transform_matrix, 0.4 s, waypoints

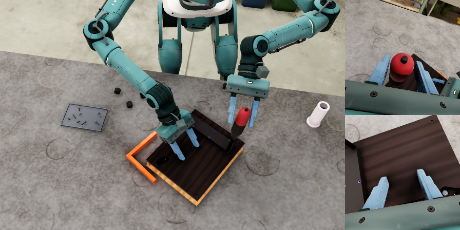R 649 -135 826, 48 39 -78, 63 -77 0, 56. L 664 3 1003, 80 -25 -55, -26 -96 6, 46. Base. Camera 1154 -239 1830, -54 6 -84, 10 100 0
right matrix: 0.606 0.635 0.479 0.649 0.498 -0.773 0.394 -0.135 0.620 0.000 -0.784 0.826; gripper: 0.056
left matrix: 0.541 -0.264 0.799 0.664 -0.098 -0.963 -0.252 0.003 0.835 0.058 -0.546 1.003; gripper: 0.046
base: 0.000 0.000 0.000

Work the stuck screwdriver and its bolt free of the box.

right matrix: 0.621 0.631 0.465 0.650 0.506 -0.776 0.378 -0.138 0.599 0.000 -0.801 0.809
left matrix: 0.543 -0.264 0.797 0.666 -0.103 -0.963 -0.249 0.002 0.833 0.053 -0.550 1.001; gripper: 0.050
